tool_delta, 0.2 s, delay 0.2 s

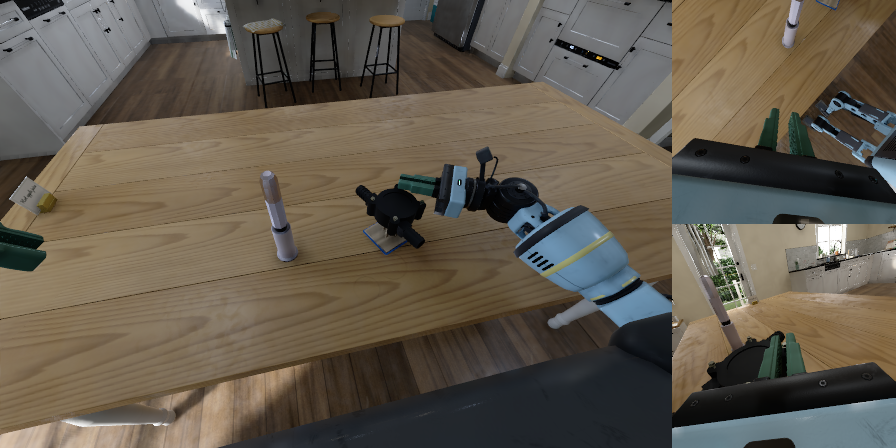R 151 369 429, -94 6 34, 34 -4 94, 8. L -304 205 138, 32 91 28, 67 0 -74, 15. Base. Head -12 50. Camera 1255, 0 77 64, 100 0 0

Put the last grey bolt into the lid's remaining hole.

R496501500500500500492 L500500500 B500500500
